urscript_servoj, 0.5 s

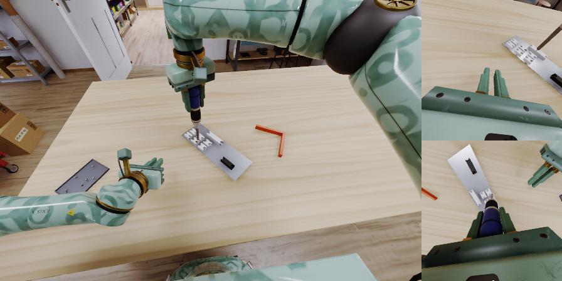R joints 116 7 -98 73 140 -108 74, 547 -5 238, 1 0 -100, -42 91 0, 33. L joints 66 51 -97 135 16 -86 -67, 470 143 68, 81 -20 -55, -24 -97 1, 11. Torso joints 252. Base. Camera 179 -9 520, 62 -8 -78, -12 -99 0
servoj([2.0267, 0.1296, -1.7063, 1.2745, 2.4409, -1.8764, 1.2848]) # right
rq_move(179) # right
servoj([1.1501, 0.8924, -1.6934, 2.3489, 0.2874, -1.4924, -1.1702]) # left
rq_move(229) # left
set_torso([0.252])
set_base([0.000, 0.000, 0.0000])

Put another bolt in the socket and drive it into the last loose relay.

servoj([1.8784, 0.1400, -1.5961, 1.2483, 2.2986, -1.9344, 0.7694]) # right
rq_move(202) # right
servoj([1.2920, 1.1647, -1.5686, 2.3503, 1.0187, -1.5208, -1.2738]) # left
set_base([0.000, 0.000, 0.0001])
